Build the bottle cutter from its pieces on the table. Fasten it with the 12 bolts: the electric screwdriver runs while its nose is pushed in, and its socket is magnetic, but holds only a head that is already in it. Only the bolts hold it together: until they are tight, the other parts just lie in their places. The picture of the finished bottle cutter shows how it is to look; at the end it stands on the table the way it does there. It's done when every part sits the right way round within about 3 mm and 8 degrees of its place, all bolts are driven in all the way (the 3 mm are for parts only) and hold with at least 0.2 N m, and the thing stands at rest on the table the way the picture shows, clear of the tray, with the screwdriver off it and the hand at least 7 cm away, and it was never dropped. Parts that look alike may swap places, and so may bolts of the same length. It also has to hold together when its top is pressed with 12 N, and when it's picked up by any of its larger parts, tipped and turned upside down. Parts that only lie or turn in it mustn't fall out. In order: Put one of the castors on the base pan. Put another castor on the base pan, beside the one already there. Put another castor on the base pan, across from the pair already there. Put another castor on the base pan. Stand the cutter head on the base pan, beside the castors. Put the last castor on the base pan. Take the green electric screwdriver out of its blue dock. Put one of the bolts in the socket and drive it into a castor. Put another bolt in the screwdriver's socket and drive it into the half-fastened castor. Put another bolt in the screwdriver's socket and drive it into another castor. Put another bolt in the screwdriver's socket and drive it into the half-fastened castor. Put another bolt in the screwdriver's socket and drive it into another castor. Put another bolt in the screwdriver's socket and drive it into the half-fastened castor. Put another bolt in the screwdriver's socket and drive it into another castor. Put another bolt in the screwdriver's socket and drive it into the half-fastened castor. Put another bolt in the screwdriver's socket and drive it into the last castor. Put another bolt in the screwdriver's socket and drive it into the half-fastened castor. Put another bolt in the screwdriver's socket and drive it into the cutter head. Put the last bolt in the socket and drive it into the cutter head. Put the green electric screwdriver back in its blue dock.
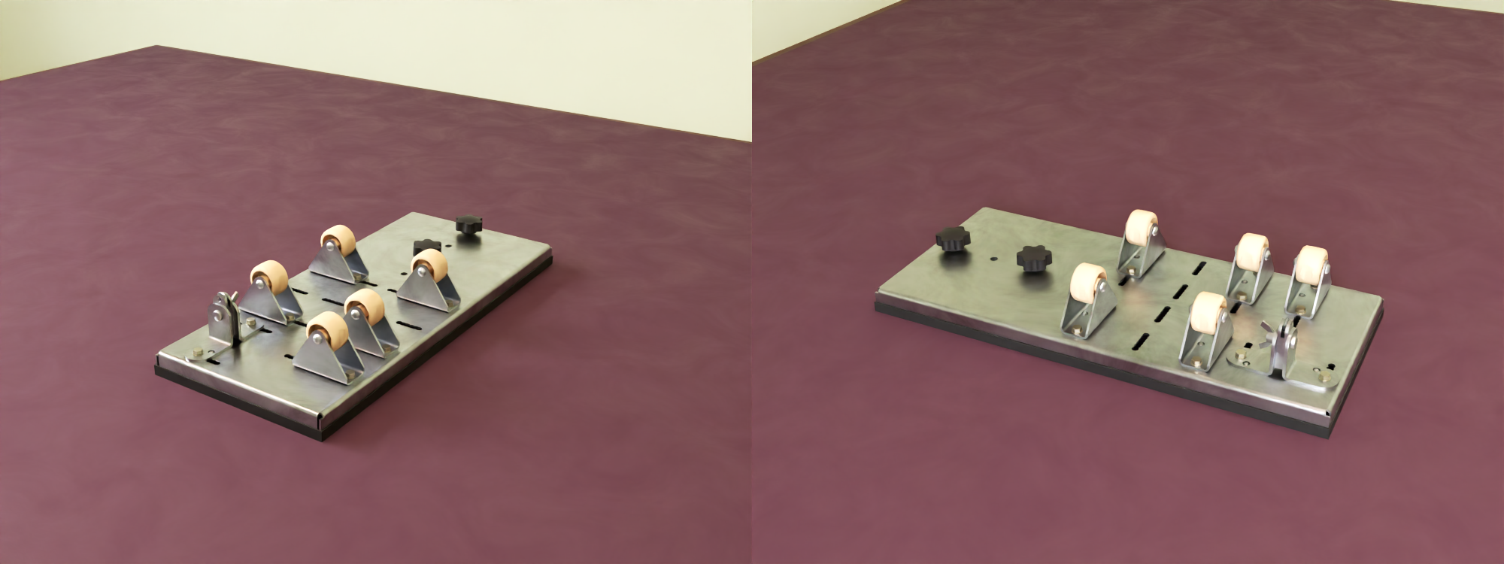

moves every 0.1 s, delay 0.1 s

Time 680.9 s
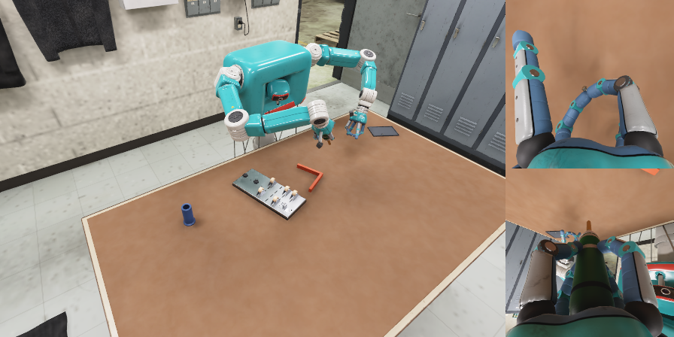C540 R579659501537574556447467578028t500479621i522500622m500520623r481500622e489637477 L628703558470586458406479526000t500505611i585500618m500494611r416500618e658637650

R508495513511508502500i457498462m502457462r541498464 L461493482480530489500
R505496510508505502500i457498462m502457462r541498464 L468494486484524490500
R504495508505504501500i457498462m502457462r541498464 L476494490488518492500
R503496506504503500500i457498462m502457462r541498464 L484496493492512495500
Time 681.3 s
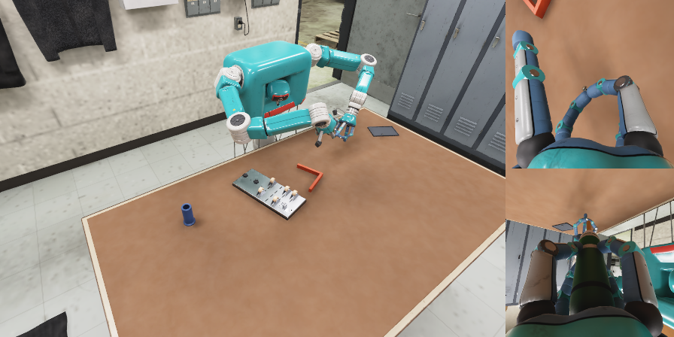C540 R583658507541566563457453577028t500479621i522500622m500520623r481500622e490640478 L613701551464579450424505564000t500505611i585500618m500494611r416500618e658641644

R501497504503502500500i457498462m502457462r541498464 L490497496495507497500
R501498502i457498462m502457462r541498464 L494498498497504498500
R501497502501501500500i457498462m502457462r541498464 L496498500498502499500
Ri457498462m502457462r541498464
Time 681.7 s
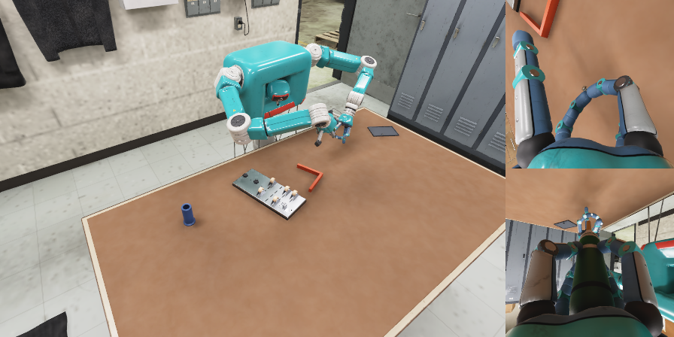C540 R584658508543564564459451577028t500479621i522500622m500520623r481500622e491641478 L609700549462577449431514571000t500505611i585500618m500494611r416500618e657643641

Ri457498462m502457462r541498464
Ri457498462m502457462r541498464
Ri457498462m502457462r541498464
Ri457498462m502457462r541498464
Ri457498462m502457462r541498464
Ri457498462m502457462r541498464
Ri457498462m502457462r541498464
Ri457498462m502457462r541498464
Ri457498462m502457462r541498464
Ri457498462m502457462r541498464
Ri457498462m502457462r541498464
Ri457498462m502457462r541498464
Ri457498462m502457462r541498464
Ri457498462m502457462r541498464
Ri457498462m502457462r541498464
Ri457498462m502457462r541498464
Ri457498462m502457462r541498464
R499498501499498499500i457498462m502457462r541498464 L498495497
R499498501498496497500i457498462m502457462r541498464 L495491491
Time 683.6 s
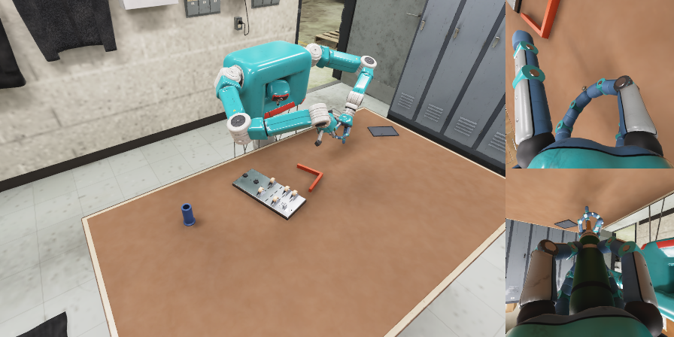C540 R584658508543564564460450577028t500479621i522500622m500520623r481500622e491641478 L609700549462577448431514571000t500505611i585500618m500494611r416500618e657643641

R499497501496494494500i457498462m502457462r541498464 L493486486
R499497500494492492500i457498462m502457462r541498464 L491482482
R499497501493490490500i457498462m502457462r541498464 L491481480
R499497501493490490500i457498462m502457462r541498464 L490482480
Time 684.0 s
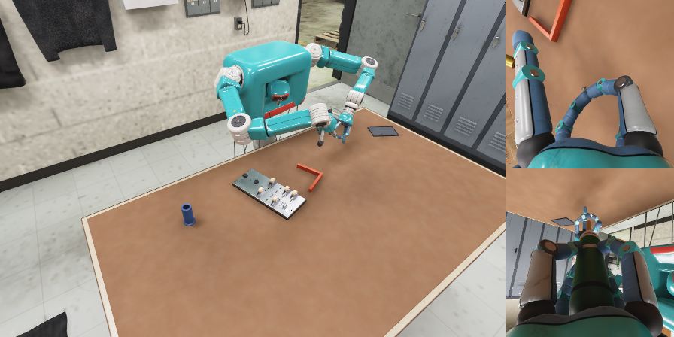C540 R584658508543564564450458575028t500479621i522500622m500520623r481500622e491642479 L606695543462577448431514571000t500505611i585500618m500494611r416500618e657642635

R499497501494491492500i457498462m502457462r541498464 L491484483
R499497501495493493500i457498462m502457462r541498464 L493486486
R499497501496495495500i457498462m502457462r541498464 L495489490
R499498501498497497500i457498462m502457462r541498464 L496493494
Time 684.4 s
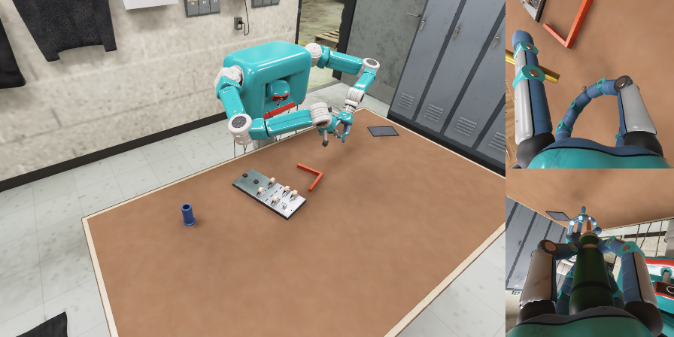C540 R584658508542565564435472571028t500479621i522500622m500520623r481500622e492642479 L603689535462577448431514571000t500505611i585500618m500494611r416500618e656641627

R499498501499498498500i457498462m502457462r541498464 L497495497
R499498501i457498462m502457462r541498464 L499496498
Ri457498462m502457462r541498464 L499497499
Ri457498462m502457462r541498464
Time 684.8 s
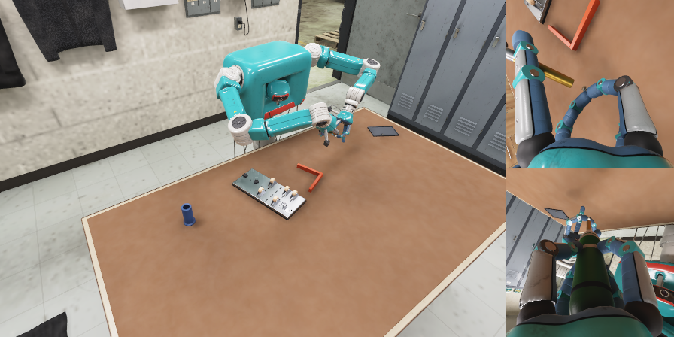C540 R584658508542565564432476569028t500479621i522500622m500520623r481500622e492643479 L602687533462577448431514571000t500505611i585500618m500494611r416500618e656640624

Ri457498462m502457462r541498464
Ri457498462m502457462r541498464
Ri457498462m502457462r541498464
Ri457498462m502457462r541498464 Lm500511491
Ri457498462m502457462r541498464
R499498501499500499500i457498462m502457462r541498464
Ri457498462m502457462r541498464
R499497500500500500500i457498462m502457462r541498464
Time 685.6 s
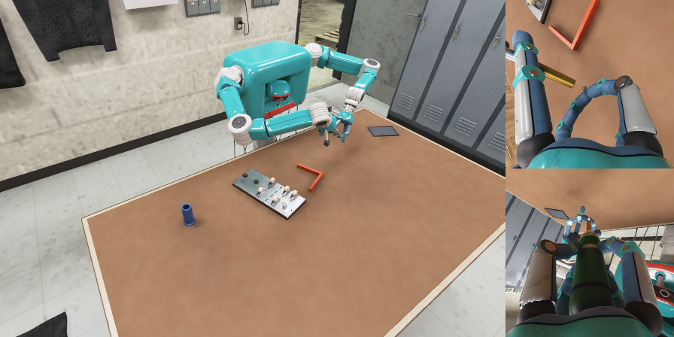C540 R584658508542565564432476569028t500479621i522500622m500520623r481500622e492643479 L602687532462577448431514571000t500505611i585500618m500494611r416500618e656640624

Ri457498462m502457462r541498464
Ri457498462m502457462r541498464
Ri457498461m502457462r541498464
R499498501i457498461m502457462r541498464
Ri457498462m502457462r541498464 Lt500494496
Ri457498462m502457462r541498464
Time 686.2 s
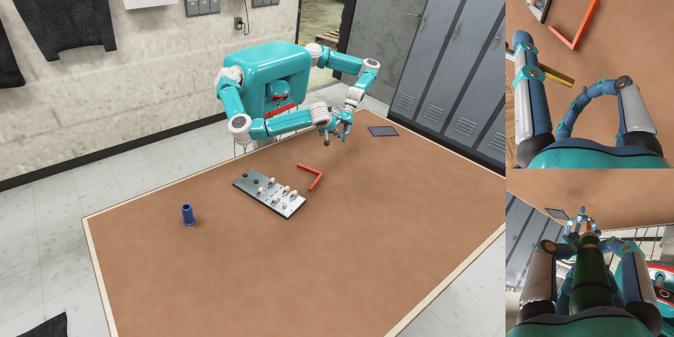C540 R584658508542565564432476569028t500479621i522500622m500520623r481500622e492642479 L602687533462577448431514571000t500505611i585500618m500494611r416500618e656640624

Ri457498462m502457462r541498464
Ri457498461m502457462r541498464
Ri457498461m502457462r541498464
Ri457498461m502457462r541498464
Ri457498462m502457462r541498464
Ri457498462m502457462r541498464
Ri457498461m502457462r541498464
Ri457498461m502457462r541498464
Ri457498461m502457462r541498464
Ri457498462m502457462r541498464
Ri457498462m502457462r541498464
Ri457499461m502457462r541498464
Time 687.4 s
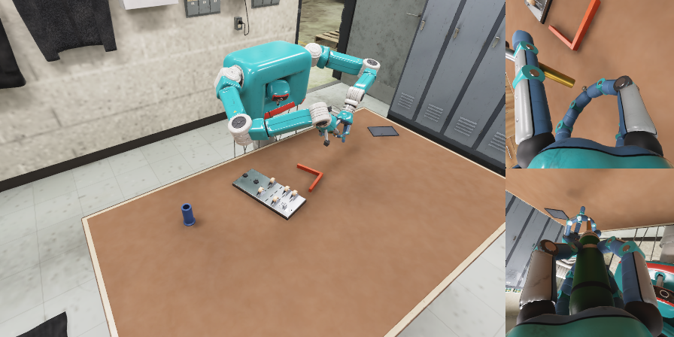C540 R584658508542565564432476569028t500479621i522500622m500520623r481500622e492642479 L602687533462577448431514571000t500505611i585500618m500494611r416500618e656640624

Ri457499461m502457462r541498464
Ri457499461m502457462r541498464
Ri457499462m502457462r541498464
Ri457499462m502457462r541498464
Ri457499461m502457462r541498464
Ri457499461m502457462r541498464
Ri457499461m502457462r541498464
Ri457499461m502457462r541498464
Ri457499461m502457462r541498464
Ri457499461m502457462r541498464
Ri457499461m502457462r541498464
Ri457499461m502457462r541498464
Ri457499461m502457462r541498464
Ri457499461m502457462r541499464
Ri457499461m502457462r541499464
Ri457499461m502457462r541499464
Ri457499461m502457462r541499464
Ri457499461m502457462r541499464
Ri457499461m502457462r541499464
Ri457499461m502457462r541499464 L499498501
Ri457499461m502457462r541499464 L498495500
Ri457499461m502457462r541499464 L497492499
Ri457499461m502457462r541499464 L496493499
Ri457499461m502457462r541499464 L497494499
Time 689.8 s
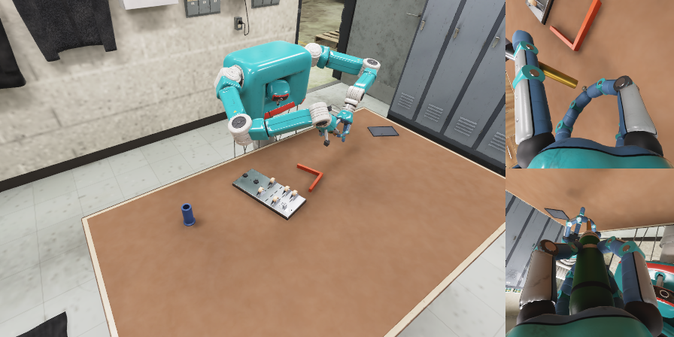C540 R584658508542565564432476569028t500479621i522500622m500520623r481500622e492642479 L602685532462577448431514571000t500505611i585500618m500494611r416500618e656640624

Ri457499461m502457462r541499464 L498495499
Ri457499461m502457462r541499464 L498496500
Ri457499461m502457462r541499464 L498497500
Ri457499461m502457462r541499464
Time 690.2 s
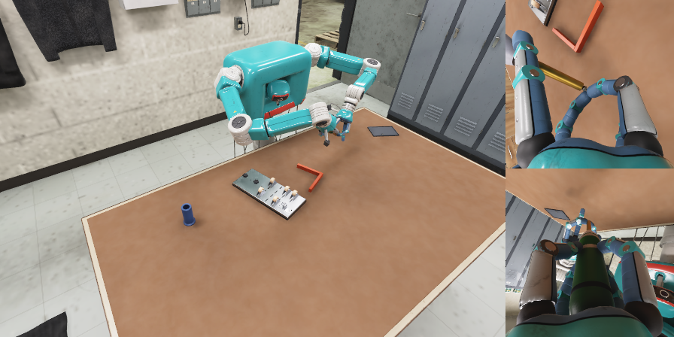C540 R584658508542565564432476569028t500479621i522500622m500520623r481500622e492642479 L601684532462577448431514571000t500505611i585500618m500494611r416500618e656639623

Ri457499461m502457462r541499464 L499498500
Ri457499461m502457462r541499464 L500498499
Ri457499461m502457462r541499464
Ri457499461m502457462r541499464
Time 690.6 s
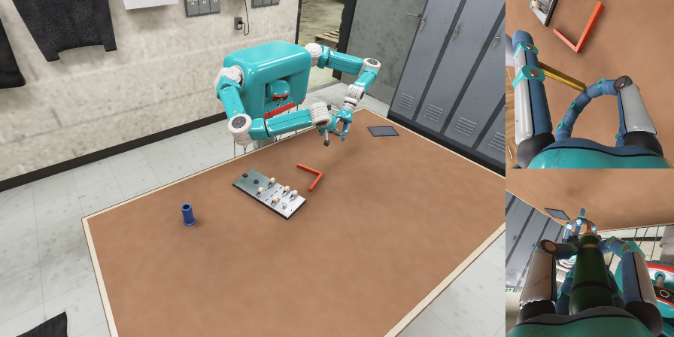C540 R584658508542565564432476569028t500479621i522500622m500520623r481500622e492642479 L601684531462577448431514571000t500505611i585500618m500494611r416500618e656639622

Ri457499461m502457462r541499464
Ri457499461m502457462r541499464 L499498500
Ri457499461m502457462r541499464
Ri457499461m502457462r541499464
Ri457499461m502457462r541499464
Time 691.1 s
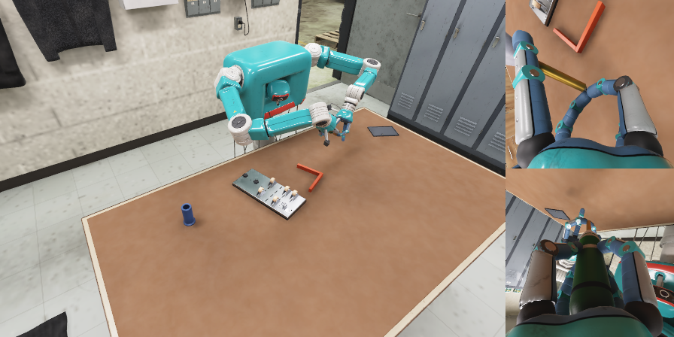C540 R584658508542565564432476569028t500479621i522500622m500520623r481500622e492642479 L601684531462577448431514571000t500505611i585500618m500494611r416500618e656639622

Ri457499461m502457462r541499464
Ri457499461m502457462r541499464
Ri457499461m502457462r541499464
Ri457499461m502457462r541499464
Ri457499461m502457462r541499464
Ri457499461m502457462r541499464
Ri457499461m502457462r541499464
Ri457499461m502457462r541499464
Ri457499461m502457462r541499464
Ri457499461m502457462r541499464
Ri457499461m502457462r541499464
Ri457499461m502457462r541499464
Ri457499461m502457462r541499464 L499498501
Ri457499461m502457462r541499464
Ri457499461m502457462r541499464
Ri457499461m502457462r541499464
Ri457499461m502457462r541499464
Ri457499461m502457462r541499464
Ri457499461m502457462r541499464
Ri457499461m502457462r541499464
Ri457499461m502457462r541499464
Ri457499461m502457462r541499464
Ri457499461m502457462r541499464
Ri457499461m502457462r541499464
Ri457499461m502457462r541499464
Ri457499461m502457462r541499464
Ri457499461m502457462r541499464
Ri457499461m502457462r541499464
Ri457499461m502457462r541499464
Ri457499461m502457462r541499464
Ri457499461m502457462r541499464
Ri457499461m502457462r541499464
Ri457499461m502457462r541499464
Ri457499461m502457462r541499464
Ri457499461m502457462r541499464
Ri457499461m502457462r541499464
Ri457499461m502457462r541499464
Ri457499461m502457462r541499464
Ri457499461m502457462r541499464
Ri457499461m502457462r541499464
Ri457499461m502457462r541499464
Ri457499461m502457462r541499464
Ri457499461m502457462r541499464
Ri457499461m502457462r541499464
Ri457499461m502457462r541499464
Ri457499461m502457462r541499464
Ri457499461m502457462r541499464
Ri457499461m502457462r541499464
Ri457499461m502457462r541499464
Ri457499461m502457462r541499464
Ri457499461m502457462r541499464
Ri457499461m502457462r541499464
Ri457499461m502457462r541499464
Ri457499461m502457462r541499464
Ri457499461m502457462r541499464
Ri457499461m502457462r541499464
Ri457499461m502457462r541499464
Ri457499461m502457462r541499464
Ri457499461m502457462r541499464
Ri457499461m502457462r541499464
Ri457499461m502457462r541499464
Ri457499461m502457462r541499464
Ri457499461m502457462r541499464
Ri457499461m502457462r541499464
Ri457499461m502457462r541499464 Lt500494495
Ri457499461m502457462r541499464
Ri457499461m502457462r541499464
Ri457499461m502457462r541499464
Ri457499461m502457462r541499464
Ri457499461m502457462r541499464
Ri457499461m502457462r541499464
Ri457499461m502457462r541499464
Ri457499461m502457462r541499464
Ri457499461m502457462r541499464 L499497500501498501500
Ri457499461m502457462r541499464 L498497500501497502500
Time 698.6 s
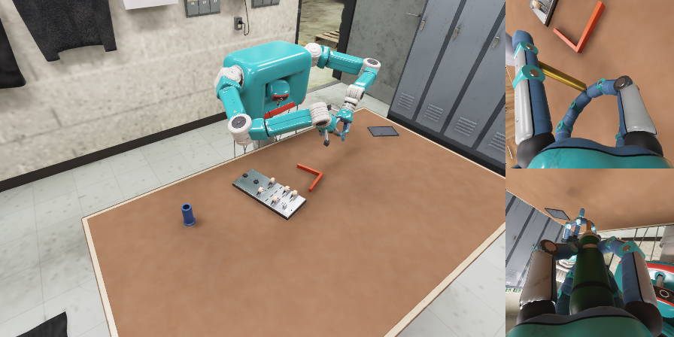C540 R584658508542565564432476569028t500479621i522500622m500520623r481500622e492642479 L601684531462577448431514571000t500505611i585500618m500494611r416500618e656639622

Ri457499461m502457462r541499464 L498497499501498502500
Ri457499461m502457462r541499464
Ri457499461m502457462r541499464 L500497500500499501500
Ri457499461m502457462r541499464 L500498500499501499500t500497498m500506496
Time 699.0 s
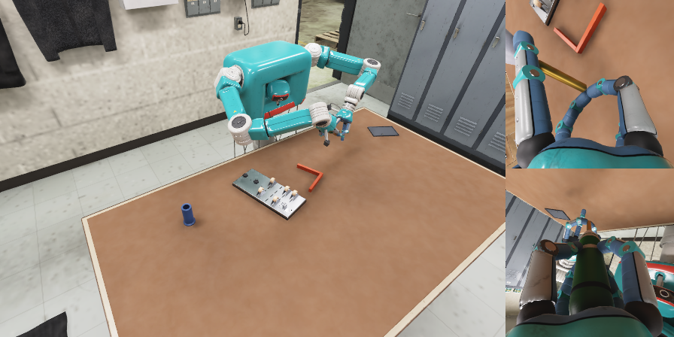C540 R584658508542565563432476569028t500479621i522500622m500520623r481500622e492642479 L600683531461577449429511570000t500505611i584500618m500494611r416500618e656639622

Ri457499461m502457462r541499464 L500498500497505496500t500501500m500501500r499500500
Ri457499461m502457462r541499464 L500498500496507495500t500502500m500498500
Ri457499461m502457462r541499464 L500499501498505496500t500503500m500497500
R499496500i457499461m502457462r541499464 L501502504t500504500m500495500
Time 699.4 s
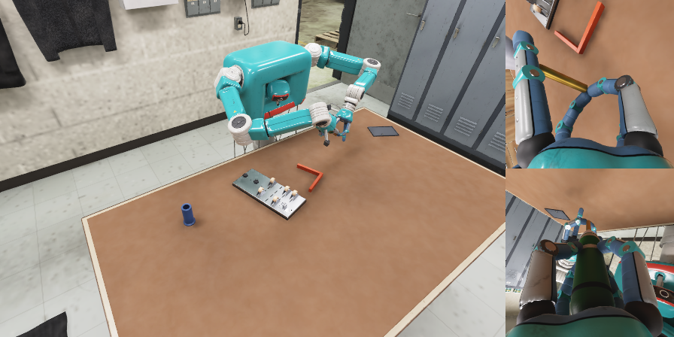C540 R584658508542565563432476569028t500479621i522500622m500520623r481500622e492642479 L600683530462576448435518574000t500507612i585500618m500493611r416500618e656639622

R497494498i457499461m502457462r541499464 L504506509500500500500t500505499i503500498m500495500r497500498
R496492496i457499461m502457462r541499464 L506511515500499501500i505500496r493500495
R495492495i457499461m502457462r541499464 L506514519r491500493
R495492495i457499461m502457462r541499464 L507518524501497501500i509500493
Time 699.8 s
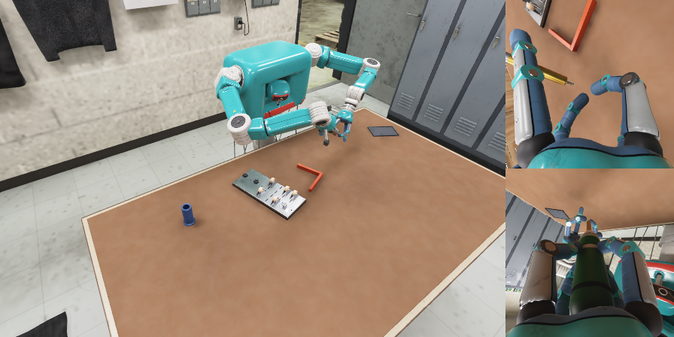C540 R583656507542565563432476569028t500479621i522500622m500520623r481500622e491642479 L602687535462576448435518574010t500511611i587500616m500488611r412500615e656640625

R495493495499499500500i457499461m502457462r541499464 L509522530503495503500r494500495
R494494494498499499500i457499461m502457462r541499464 L513522531506489507500
R492495492496498499500i457499461m502457462r541499464 L517518527511482511500i505500495
R488498489494497500500i457499461m502457462r541499464 L520511522516474514500r499500499e501495521
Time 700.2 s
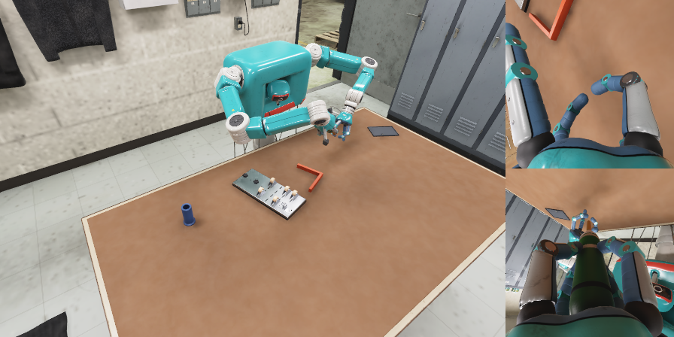C540 R581655504542566563431478569028t500479621i522500622m500520623r481500622e490640478 L608697547462577449425508566011t500512611i594500611m500488611r405500609e657643637

R486499487492495500500i457499461m502457462r541499464 L524506517520466517500i502500498
R484500484491494499500i457499461m502457462r541499464 L525503514522461519500i503500497
R482500481489493499500i457499461m502457462r541499464 L525502513522459519500
R480500480488492500500i457499461m502457462r541499464 L525502512521459518500
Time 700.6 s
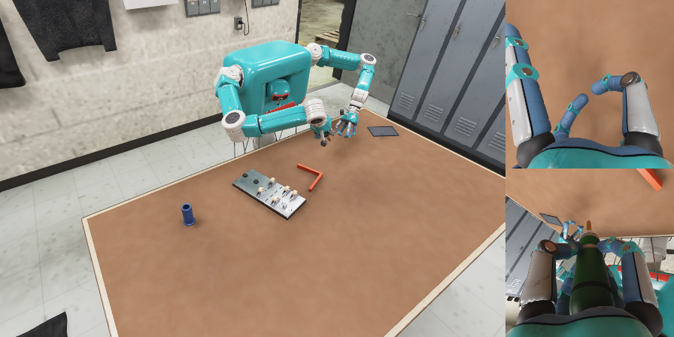C540 R575656497537573557426487566028t500479621i522500622m500520623r481500622e487638477 L618700554466582454406471518011t500512611i593500611m500488611r404500609e658641645

R480500480488492500500i457499461m502457462r541499464 L525502512520458517500
R480500480488492500500i457499461m502457462r541499464 L525502513520457517500
R479501479488491500500i457499461m502457462r541499464 L525502513520457516500e501491506
R479500480489491501500i457499461m502457462r541499464 L525502512519456514500
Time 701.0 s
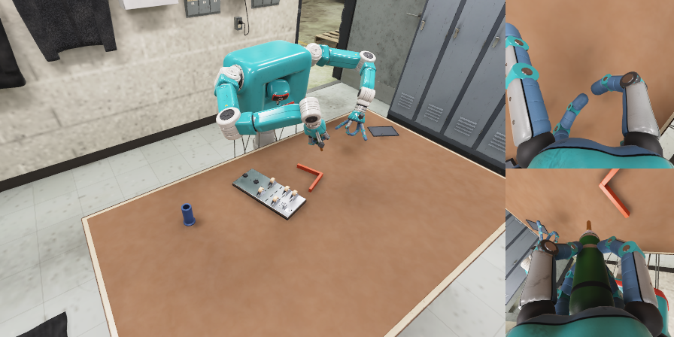C540 R566657488531583547418498557028t500479621i522500622m500520623r481500622e482634476 L630702559471587461427454450011t500512611i593500611m500488611r404500609e658639649

R480500480489491501500i457499461m502457462r541499464 L525502512518456513500
R480500480489490501500i457499461m502457462r541499464 L525502513517455513500
R480500480489490502500i457499461m502457462 L524502512517455512500
R479501480490490502500m502457462 L525502512516454511500
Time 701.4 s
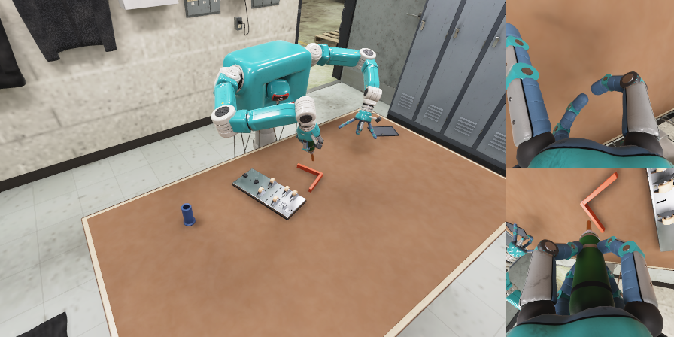C540 R557659479523590537411505544028t500479621i522500622m500520623r481500622e478631475 L641703564477592468486464408011t500512611i593500611m500488611r404500609e658636651

R479501479490490502500m502457462 L525501512515453510500
R480501479490490503500m502457462 L525502513515453509500
R480500480490490503500m502457462 L524502512514453509500e501493499
R480501480490490503500m502457462 L525502513514452508500
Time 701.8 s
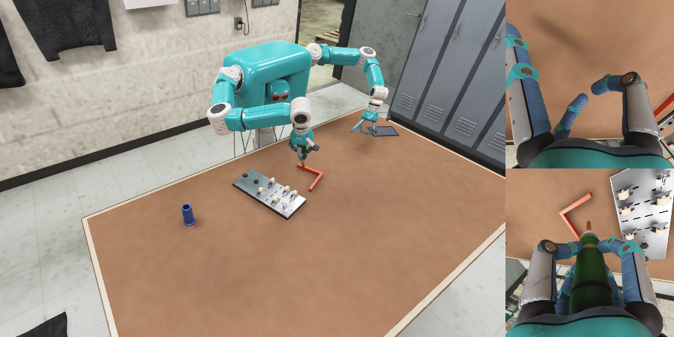C540 R548660469515595526405507530028t500479621i522500622m500520623r481500622e474628475 L652705569482595476554489416011t500512611i593500611m500488611r404500609e658634652

R480500480490490503500m502457462 L525500512513452506500
R480499480491490503500m502457462 L525501512512452505500
R480500480491489504500m502457462 L525502512511452505500
R480500480491489505500m502457462 L525503513511452504500
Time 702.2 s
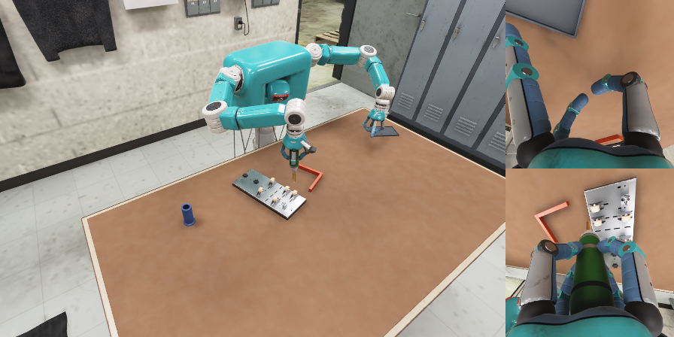C540 R540662459507599514401505514028t500479621i522500622m500520623r481500622e470626475 L663707575488598483596507473011t500512611i593500611m500488611r404500609e658632652

R481499482492490505500m502457462 L525502512510452502500
R483499484493492504500m502457462 L524501512509451501500
R486499486494493503500m502457462 L524502513508450501500
R489500490495494503500m502457462 L525503513508451500500
